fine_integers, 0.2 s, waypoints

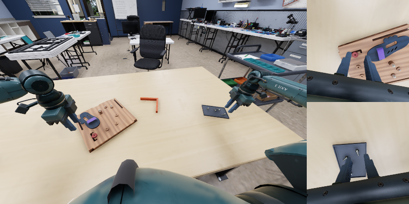R 436 -549 62, 4 15 -99, -97 24 0, 30. L 442 260 132, 0 0 -100, 100 -1 0, 32. Base. Head -12 42. Camera 111 -18 497, 73 -16 -67, -21 -98 0
43592,-54889,6158,-18550,23746,1478,2967,44153,26048,13191,22240,22112,7,3183,0,0,0,-2108,7293

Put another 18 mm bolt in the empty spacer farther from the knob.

43646,-55100,5359,-18572,23753,1415,2967,44164,26073,13210,22238,22112,2,3183,-5,26,2,-2108,7294
